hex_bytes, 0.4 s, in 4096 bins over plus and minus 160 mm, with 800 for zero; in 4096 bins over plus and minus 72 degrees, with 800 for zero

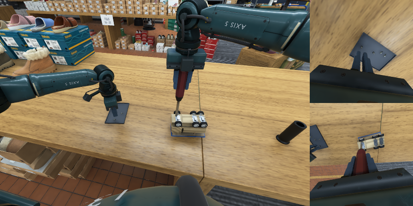R 92 262 383, 0 100 -1, 100 0 -4, 29. L -192 457 435, 0 100 0, -31 0 95, 7. Base. Head 13 42. Camera 507, 0 67 74, 100 0 0

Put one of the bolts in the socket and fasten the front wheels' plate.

8007FC83F800800800FF1800800800800800800EC6800800800800800
